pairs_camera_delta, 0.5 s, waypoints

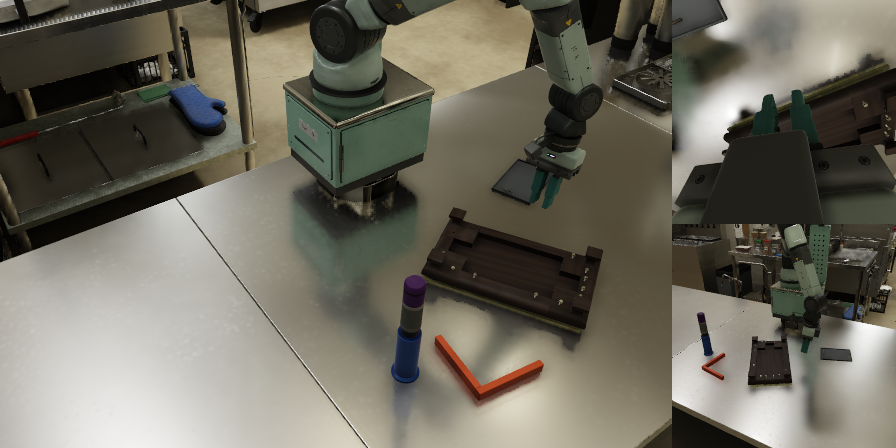R 424 -53 1282, -10 83 55, 74 43 -52, 18. Camera 882, 0 -76 -65

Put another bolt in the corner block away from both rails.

position x=-12 y=-30 z=+41 rotation rx=-13.4 ry=-25.5 rz=-12.6 grip=-4
